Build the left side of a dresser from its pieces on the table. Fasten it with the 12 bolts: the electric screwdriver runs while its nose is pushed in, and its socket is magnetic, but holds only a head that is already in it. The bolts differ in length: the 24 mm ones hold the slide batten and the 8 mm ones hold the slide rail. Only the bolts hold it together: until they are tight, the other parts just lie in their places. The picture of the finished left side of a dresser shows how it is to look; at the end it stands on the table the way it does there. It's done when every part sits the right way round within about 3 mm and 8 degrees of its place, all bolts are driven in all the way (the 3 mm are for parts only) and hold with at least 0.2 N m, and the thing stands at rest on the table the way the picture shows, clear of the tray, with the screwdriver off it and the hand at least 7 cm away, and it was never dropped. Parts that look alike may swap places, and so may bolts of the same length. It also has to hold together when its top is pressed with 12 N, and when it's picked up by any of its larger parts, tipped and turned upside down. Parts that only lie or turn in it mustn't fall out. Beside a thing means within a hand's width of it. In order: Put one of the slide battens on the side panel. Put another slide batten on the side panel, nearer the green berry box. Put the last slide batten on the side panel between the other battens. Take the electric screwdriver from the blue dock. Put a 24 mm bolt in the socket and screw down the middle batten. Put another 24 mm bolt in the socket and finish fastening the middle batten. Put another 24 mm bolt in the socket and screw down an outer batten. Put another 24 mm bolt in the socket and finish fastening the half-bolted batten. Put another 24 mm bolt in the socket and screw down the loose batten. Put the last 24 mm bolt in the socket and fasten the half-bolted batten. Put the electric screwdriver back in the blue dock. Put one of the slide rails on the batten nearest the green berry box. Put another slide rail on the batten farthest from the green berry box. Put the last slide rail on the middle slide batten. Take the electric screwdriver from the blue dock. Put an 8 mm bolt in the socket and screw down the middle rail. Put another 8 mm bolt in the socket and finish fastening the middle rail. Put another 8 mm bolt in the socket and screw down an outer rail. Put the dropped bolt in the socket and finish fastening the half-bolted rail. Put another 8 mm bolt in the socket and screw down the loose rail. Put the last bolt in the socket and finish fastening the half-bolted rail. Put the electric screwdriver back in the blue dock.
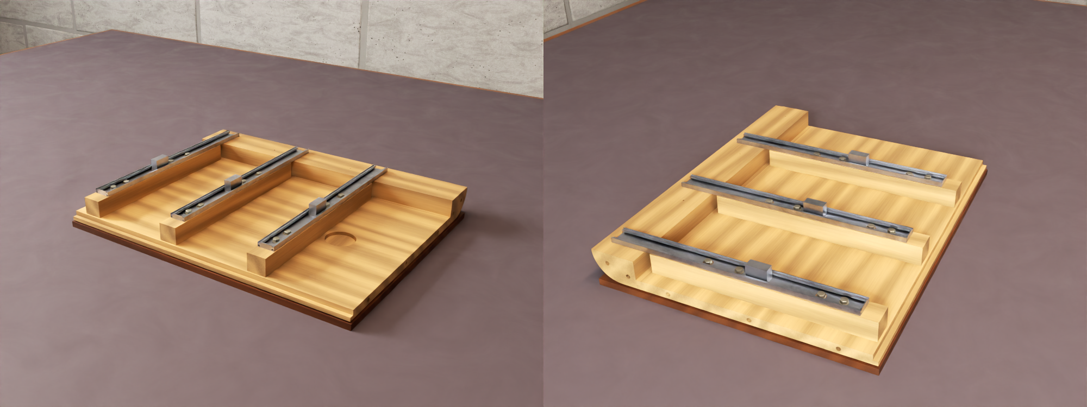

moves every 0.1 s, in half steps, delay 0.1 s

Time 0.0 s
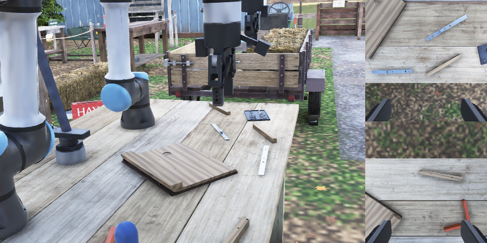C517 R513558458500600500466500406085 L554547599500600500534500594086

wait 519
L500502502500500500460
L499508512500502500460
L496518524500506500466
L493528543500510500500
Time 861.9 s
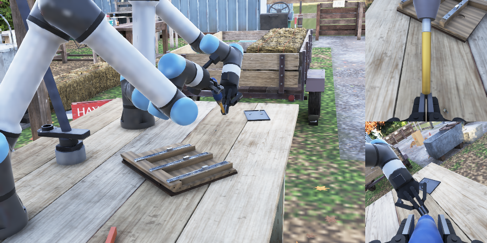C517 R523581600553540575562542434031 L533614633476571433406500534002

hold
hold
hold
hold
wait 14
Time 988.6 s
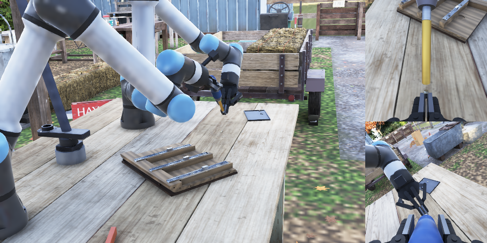C517 R522579598553541575562542434031 L533614632476571433406500533002

R502502504
R500502504
R500502502
R502502502
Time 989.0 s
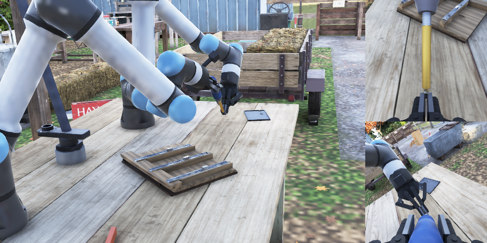C517 R522580599553541575562542434031 L533614632476571433406500533002

hold
R500502502
hold
R500502502
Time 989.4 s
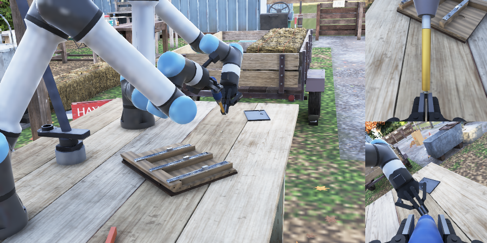C517 R523581599553541575562542434031 L533614632476571433406500533002

R502502502
R502504504
R502504506 L498498500
R500506506
R502506506
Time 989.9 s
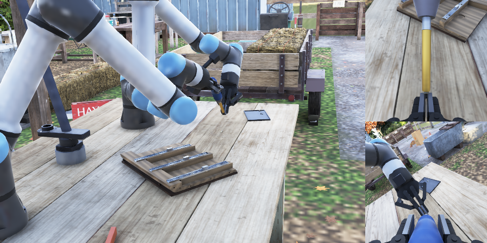C517 R523581600553540575562542434031 L533614633476571434406500533002

R502508506
R502506506
R502506506
R502508506
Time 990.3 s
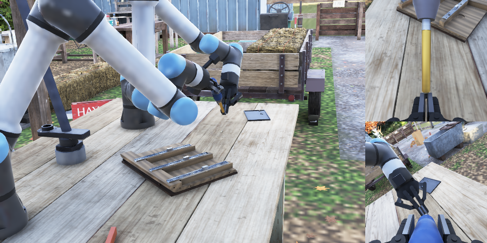C517 R523582601553540575562542434031 L533614633476571434406500533002

R502506506
R502506506
hold
hold
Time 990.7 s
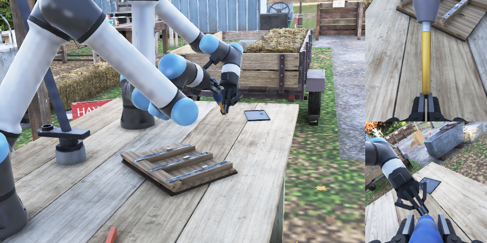C517 R523582601553540575562542434031 L533614633476571434406500534003

hold
R500502500
R498500498
R500498496
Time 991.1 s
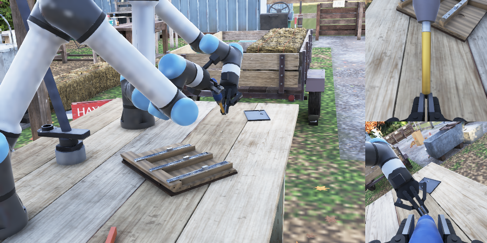C517 R523582601553540575562542434031 L533614633476571434406500534002

hold
R500500500 L500498498
hold
hold
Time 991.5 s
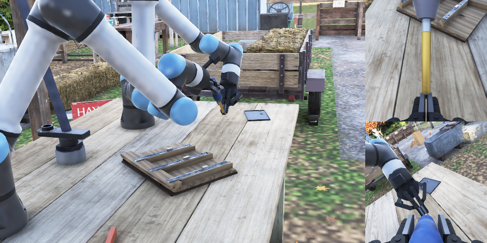C517 R523581600553540575562542434031 L533614633476571434406500533002

hold
hold
hold
hold
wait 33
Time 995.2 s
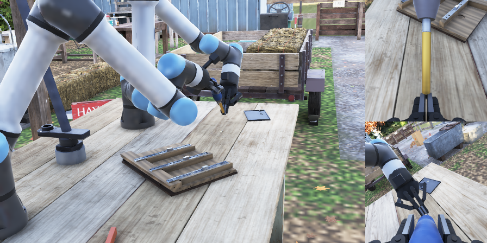C517 R523581600553540575562542434031 L533614632476571434406500533002

hold
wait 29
L500498500500500500514
L500500498500500500508
hold
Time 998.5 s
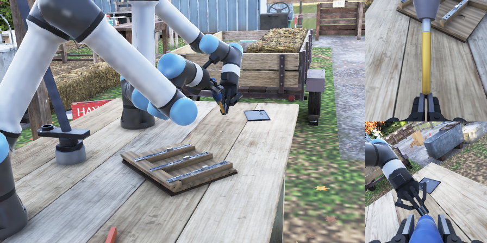C517 R523582600553540575562542434031 L533614632476571434406500533016

L500498504
L501494510
R500494498 L503488514
R498490494 L505484516
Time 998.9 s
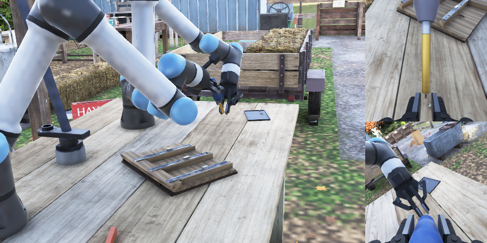C517 R523582600553541575562542434031 L533614633476571433406500533014

R491482487496500500500 L507484516
R480472477492500503500 L505486514
R468458468484500505500
R455450459478500508500 L500496502
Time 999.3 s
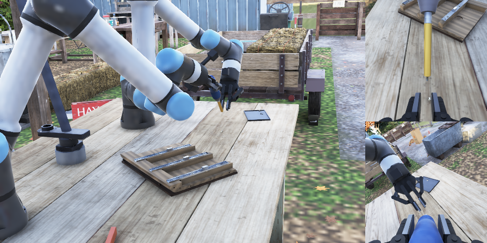C517 R521578597552543573562540432031 L534610636477571433406500533014

R443446452471500510500
R434448444467500512500
R426456441463500513500
R424472439461502515500
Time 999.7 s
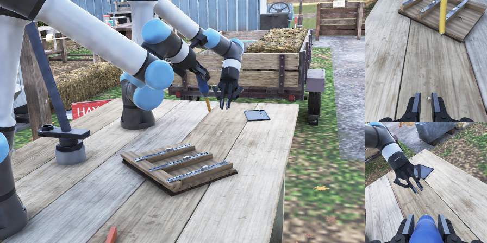C517 R509567587549560563559530425031 L534610637476571433406500533014

R422490439461502515500
R419506437461500515500
R424524441463500513500
R432536447465500512500
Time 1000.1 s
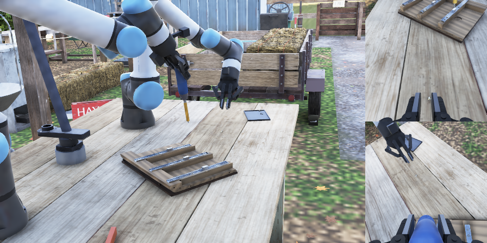C517 R490566572541582540557512418031 L534610637476571433406500533014

R447540460471500510500
R462540473480500507500
R479534483488500505500
R491526493
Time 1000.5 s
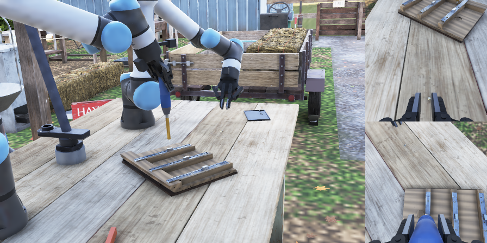C517 R480573565536590526556501417031 L534610637476571433406500533014

R500512498
hold
hold
hold
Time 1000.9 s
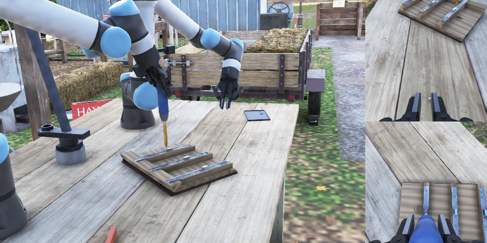C517 R479577564535591523556500417031 L534610637476571434406500533014

hold
hold
hold
hold
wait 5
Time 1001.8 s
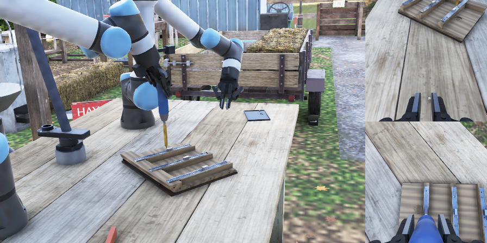C517 R479577564535591523556500417031 L534610637476571434406500533014

hold
hold
hold
hold
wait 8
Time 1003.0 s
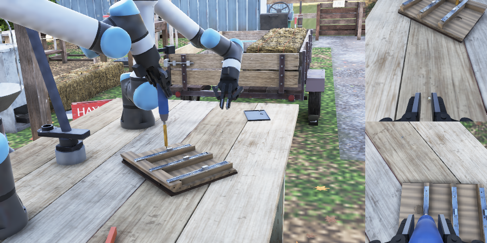C517 R479577564535591523556500417031 L534610637476571434406500533014

hold
hold
hold
hold
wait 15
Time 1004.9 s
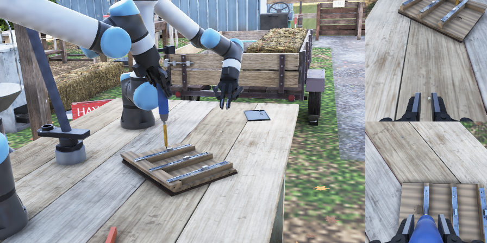C517 R479577564535591523556500417031 L534610637476571434406500533014

hold
hold
hold
hold
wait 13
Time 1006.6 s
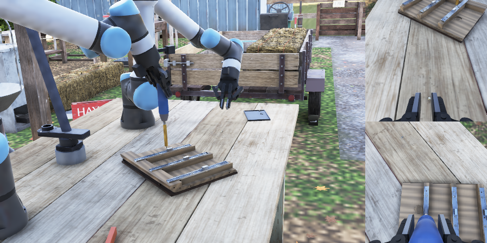C517 R479577564535591523556500417031 L534610637476571434406500533014

hold
hold
hold
hold
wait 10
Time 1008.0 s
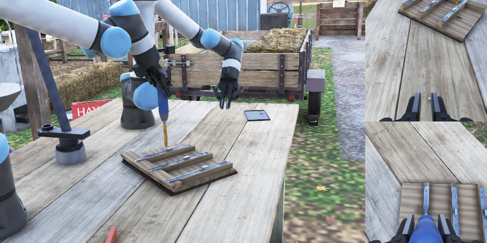C517 R479577564535591523556500417031 L534610637476571434406500533014

hold
hold
hold
hold
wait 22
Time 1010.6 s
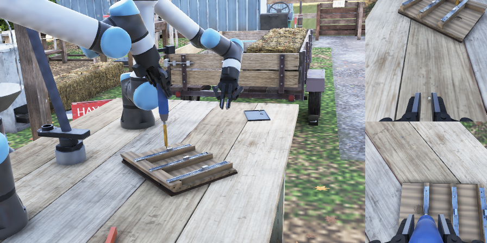C517 R479577564535591523556500417031 L534610637476571434406500533014

R498498500
R494502498
R492506497
R494506498
R498506500
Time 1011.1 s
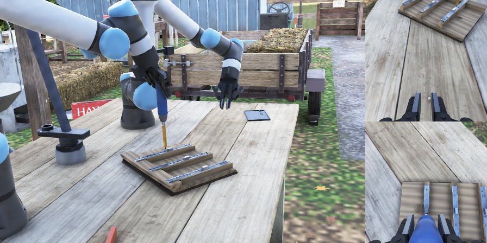C517 R478578564535591523556500417031 L534610637476571434406500533014

R500508500
R500508500
R500506500
R500504500
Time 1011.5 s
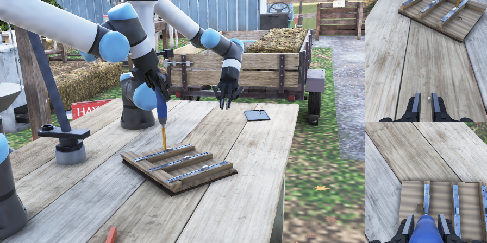C517 R478580564535591523556500417031 L534610637476571434406500533014

R500504498
R500506498
R500506500
R500506500
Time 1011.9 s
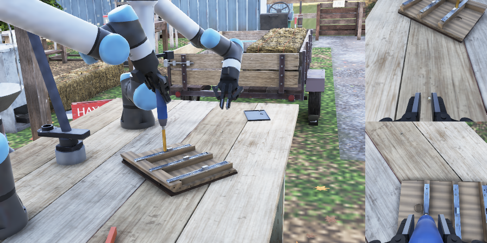C517 R478581563535591523556500417031 L534610637476571434406500533014

R498506500
R498508500
hold
R500506500
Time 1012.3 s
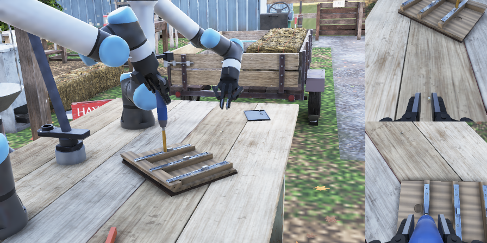C517 R477582563535591523556500417031 L534610637476571434406500533014

R500508500
hold
hold
R500508500
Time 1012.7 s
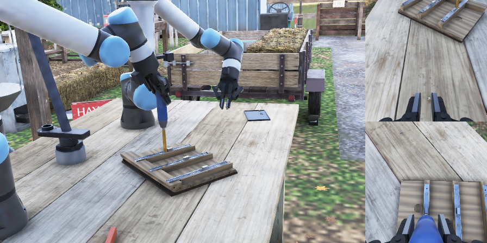C517 R478582564535591523556500417031 L534610637476571434406500533014

hold
hold
R498508500
hold
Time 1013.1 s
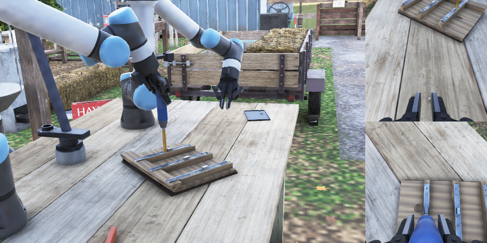C517 R478582564535591523556500417031 L534610637476571434406500533014

R500510500
R500508500
hold
R500508500
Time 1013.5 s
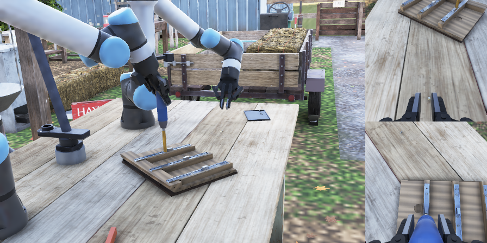C517 R478583564535591523556500417031 L534610637476571434406500533014

hold
hold
hold
hold
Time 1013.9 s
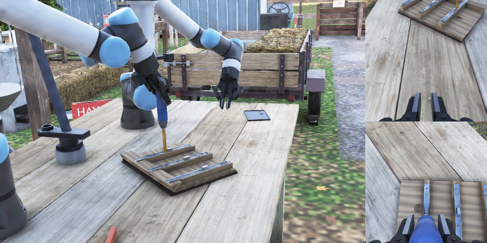C517 R478583564535591523556500417031 L534610637476571434406500533014

hold
R498508500
hold
R500508500
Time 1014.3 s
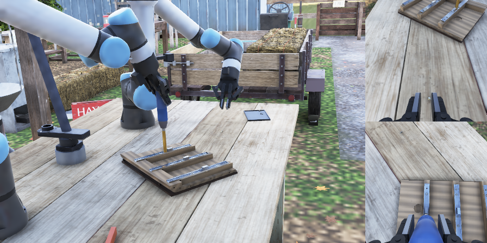C517 R478583564535591523556500417031 L534610637476571434406500533014

R500508500
hold
hold
R500508500
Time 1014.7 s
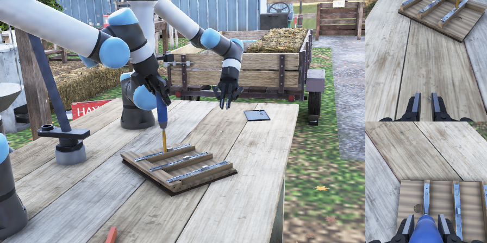C517 R478583564535591523556500417031 L534610637476571434406500533014

hold
hold
hold
hold
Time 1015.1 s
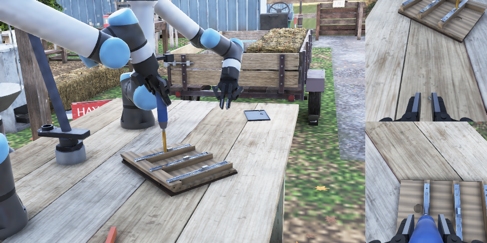C517 R478583564535591523556500417031 L534610637476571434406500533014

R500508500
hold
R498508500
hold
